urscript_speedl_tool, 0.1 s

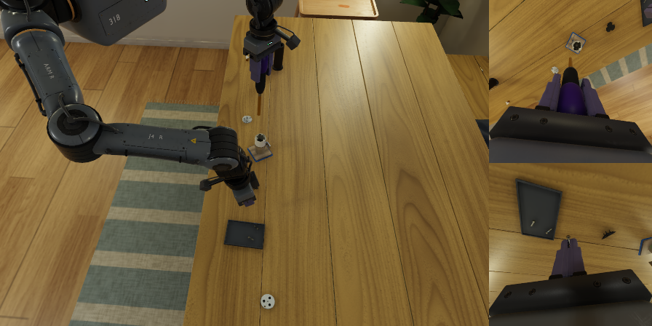R 10 830 458, 21 98 4, -30 2 95, 2. L 46 605 741, 0 100 -2, -71 -1 -71, 34. Base. Camera 918, 0 81 58, 100 0 0

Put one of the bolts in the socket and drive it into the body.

speedl(in_tool([-0.050, 0.087, -0.007, 0.08, -0.40, -1.17]), a=5) # right
rq_move(243) # right
speedl(in_tool([0.012, 0.013, -0.013, -0.06, 0.00, 0.00]), a=5) # left
rq_move(255) # left
set_base([0.000, 0.000, 0.00])
